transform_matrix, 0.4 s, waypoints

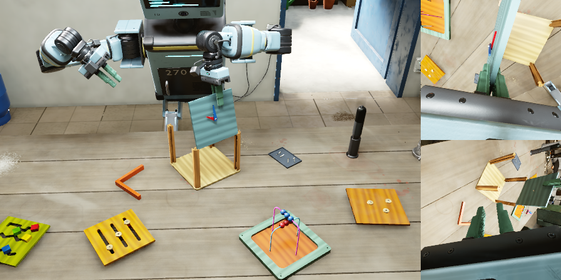R 457 -247 344, 7 68 -73, 8 72 68, 22. L 573 123 312, 21 14 -97, -82 -51 -25, 7. Base. Camera 1861 81 1049, -82 1 -57, 2 100 -2
right matrix: -0.994 0.084 0.065 0.457 0.106 0.724 0.682 -0.247 0.010 0.685 -0.729 0.344; gripper: 0.022
left matrix: 0.532 -0.820 0.211 0.573 -0.847 -0.514 0.137 0.123 -0.004 -0.251 -0.968 0.312; gripper: 0.007
base: 0.000 0.000 0.000

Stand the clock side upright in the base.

right matrix: -0.994 0.083 0.064 0.457 0.105 0.725 0.681 -0.247 0.010 0.684 -0.730 0.344
left matrix: 0.532 -0.833 0.151 0.580 -0.847 -0.523 0.098 0.126 -0.002 -0.180 -0.984 0.313; gripper: 0.000
